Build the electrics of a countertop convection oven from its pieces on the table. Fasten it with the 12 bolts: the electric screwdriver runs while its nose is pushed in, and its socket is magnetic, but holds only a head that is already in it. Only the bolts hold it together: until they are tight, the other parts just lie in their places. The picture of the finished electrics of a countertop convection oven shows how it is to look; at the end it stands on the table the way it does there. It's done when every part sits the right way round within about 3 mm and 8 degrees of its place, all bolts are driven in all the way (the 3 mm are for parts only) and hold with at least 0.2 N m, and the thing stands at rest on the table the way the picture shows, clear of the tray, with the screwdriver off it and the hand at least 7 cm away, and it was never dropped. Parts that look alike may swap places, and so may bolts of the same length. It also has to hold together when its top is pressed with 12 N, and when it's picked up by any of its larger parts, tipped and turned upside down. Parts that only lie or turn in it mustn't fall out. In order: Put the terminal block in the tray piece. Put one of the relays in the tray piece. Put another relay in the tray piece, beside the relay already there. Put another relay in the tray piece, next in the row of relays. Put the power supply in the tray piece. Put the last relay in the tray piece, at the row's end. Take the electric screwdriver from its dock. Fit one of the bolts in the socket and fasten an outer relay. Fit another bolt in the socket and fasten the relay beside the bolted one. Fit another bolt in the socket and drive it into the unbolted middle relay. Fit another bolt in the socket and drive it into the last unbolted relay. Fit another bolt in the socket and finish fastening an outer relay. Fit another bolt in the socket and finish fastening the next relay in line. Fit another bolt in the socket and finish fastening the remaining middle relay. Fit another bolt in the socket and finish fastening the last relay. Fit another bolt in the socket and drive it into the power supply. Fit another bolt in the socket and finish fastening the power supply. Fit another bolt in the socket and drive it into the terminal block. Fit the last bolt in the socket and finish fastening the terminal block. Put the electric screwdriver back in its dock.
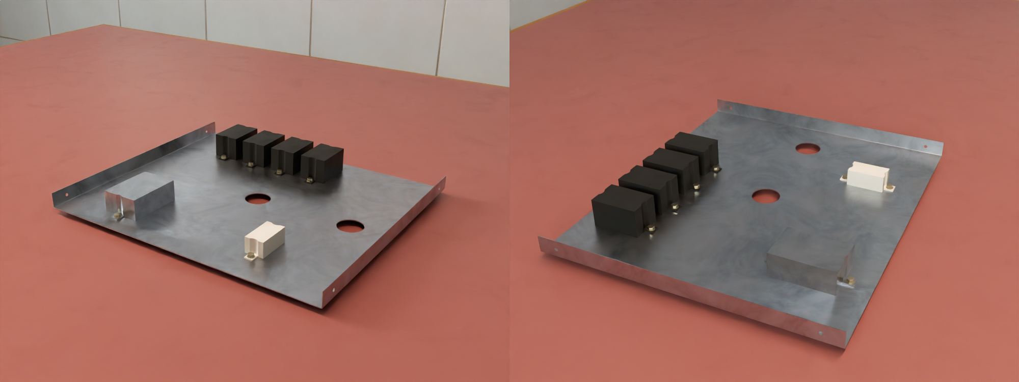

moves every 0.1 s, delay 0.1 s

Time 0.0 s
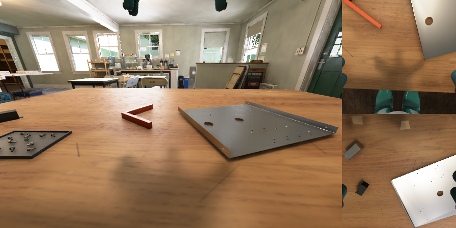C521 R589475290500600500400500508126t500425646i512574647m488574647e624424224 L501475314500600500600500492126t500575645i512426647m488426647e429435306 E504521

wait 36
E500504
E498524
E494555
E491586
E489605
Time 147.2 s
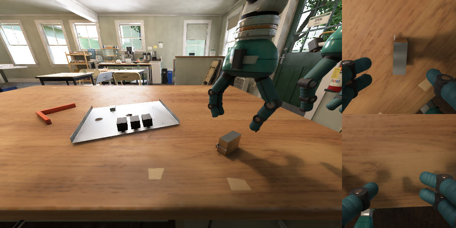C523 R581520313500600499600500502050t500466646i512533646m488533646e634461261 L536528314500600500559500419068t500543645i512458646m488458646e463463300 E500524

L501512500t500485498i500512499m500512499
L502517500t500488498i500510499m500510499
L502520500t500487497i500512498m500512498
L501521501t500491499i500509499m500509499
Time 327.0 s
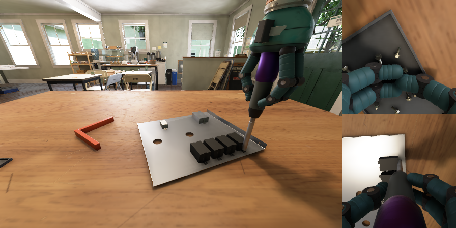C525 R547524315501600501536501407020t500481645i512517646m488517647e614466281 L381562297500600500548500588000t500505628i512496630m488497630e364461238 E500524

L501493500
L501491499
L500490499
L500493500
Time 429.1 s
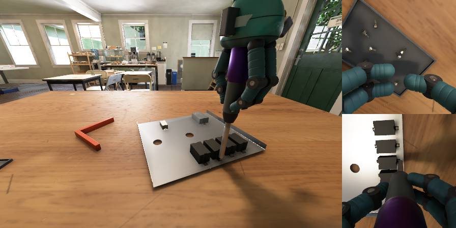C525 R529523306501600502537501407019t500481645i512518646m488518647e601469290 L390550296500600500577500564010t500514630i512487631m488487631e364457234 E500524

hold
hold
hold
hold
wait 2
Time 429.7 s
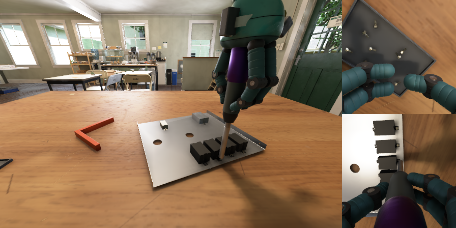C525 R529523306501600502537501407019t500481645i512518646m488518647e601469290 L390550296500600500577500564010t500514630i512487631m488487631e364457234 E500524

hold
hold
hold
hold
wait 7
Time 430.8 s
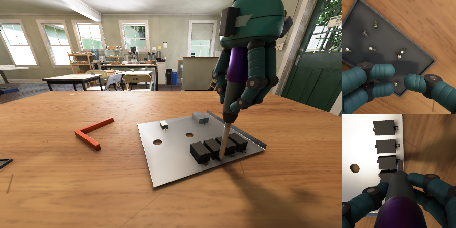C525 R529523306501600502537501407019t500481645i512518646m488518647e601469290 L390550296500600500577500564010t500514630i512487631m488487631e364457234 E500524

hold
hold
hold
hold
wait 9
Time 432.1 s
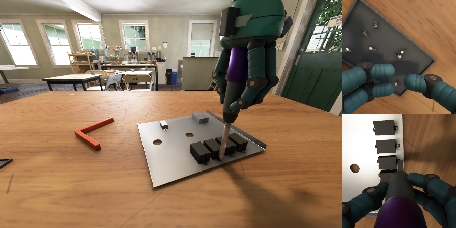C525 R529523306501600502537501407019t500481645i512518646m488518647e601469290 L390550296500600500577500564010t500514630i512487631m488487631e364457234 E500524

hold
R500499501
R499498503
R498498504
R498499503
R499500502
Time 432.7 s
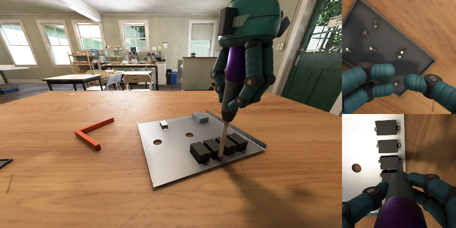C525 R529523308501600502537501407019t500481645i512518646m488518647e601469290 L390550296500600500577500564010t500514630i512487631m488487631e364457234 E500524

R500501501
R501501501
R501502501
R500502500
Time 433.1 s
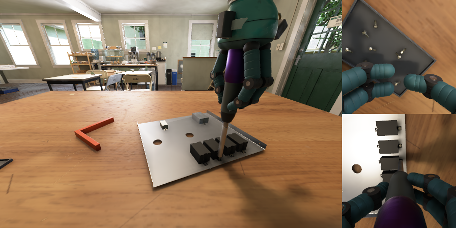C525 R529524308501600501537501407019t500482645i512518646m488519647e601469290 L390550296500600500577500563010t500514630i512487631m488487631e364457234 E500524

hold
R499500499
R500500499501500500500
R500500499
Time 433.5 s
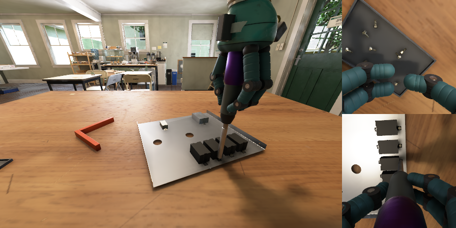C525 R529524308501600501537501407019t500481645i512518646m488518647e601470290 L390550296500600500577500564010t500514630i512487631m488487631e364457234 E500524

hold
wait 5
R500500500
hold
R500501499
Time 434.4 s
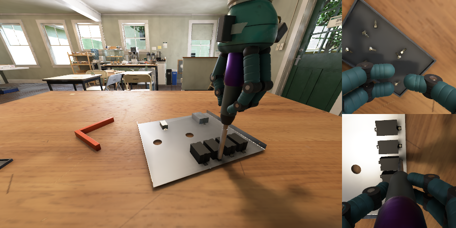C525 R529525308501600502537501407019t500481645i512518646m488518646e601470290 L390550296500600500577500564010t500514630i512487631m488487631e364457234 E500524

R500503499
R501504499
R501505499
R501505499
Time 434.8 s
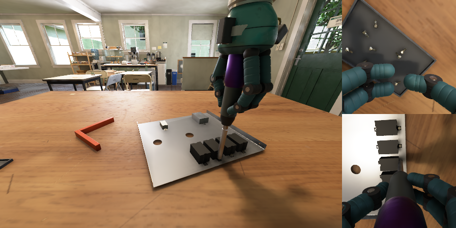C525 R529525308501600502537502407019t500481645i512518646m488518646e601470290 L390550296500600500577500563010t500514630i512487631m488487631e364457234 E500524

R501505498
R500504498
R499504499
R499504500
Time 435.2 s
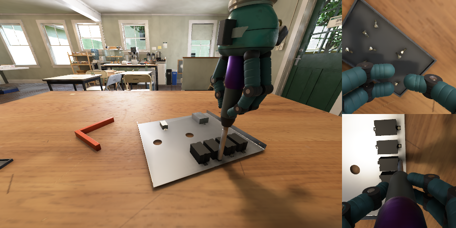C525 R529526307501600503537502407019t500481645i512518646m488518646e601471290 L390550296500600500577500564010t500514630i512487631m488487631e364457234 E500524

R499504501
R500504501
R501504502
R502503502
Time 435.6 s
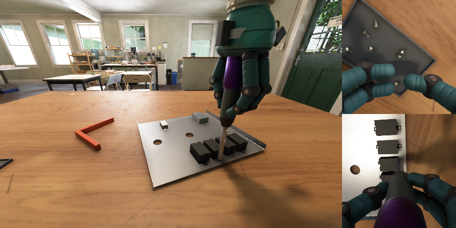C525 R529526308502600502537502407019t500482645i512518646m488519646e601471290 L390550296500600500577500563010t500514630i512487631m488487631e364457234 E500524

R503503501
R503504499
R502504498
R502504498
